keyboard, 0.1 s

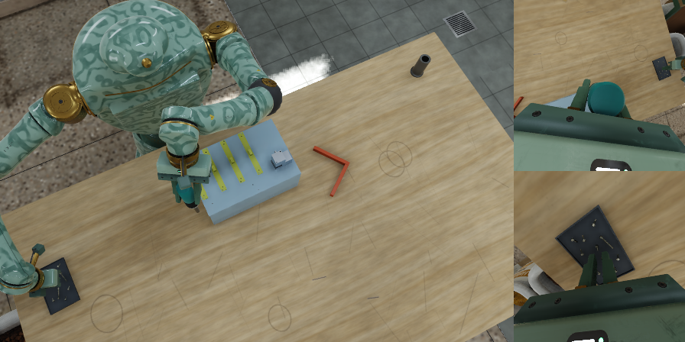R -626 1347 90, 0 100 0, 99 0 15, 11. L -163 967 259, -4 88 -47, -100 1 9, 34. Base. Camera 1384, 0 95 32, 100 0 0

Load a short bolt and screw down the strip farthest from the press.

R> d1 f2 L> x34
